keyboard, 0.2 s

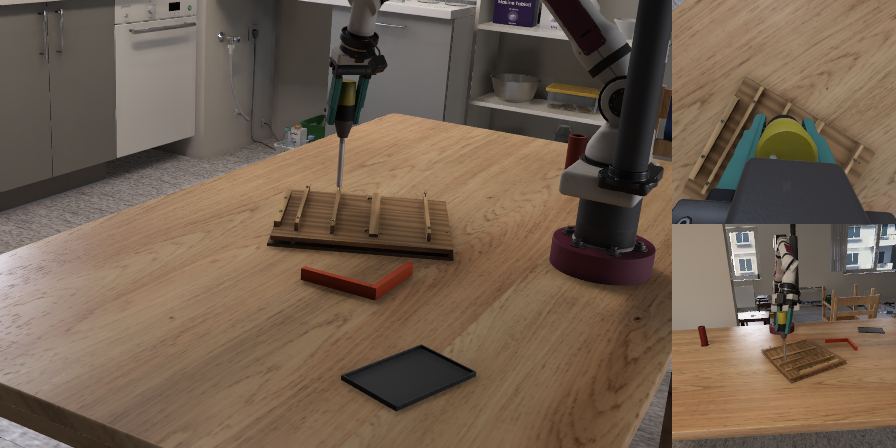R 38 390 1756, -11 96 27, 93 1 37, 38. Camera 567, 2 32 95, 100 -6 0

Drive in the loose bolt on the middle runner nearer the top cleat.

> f1 x10
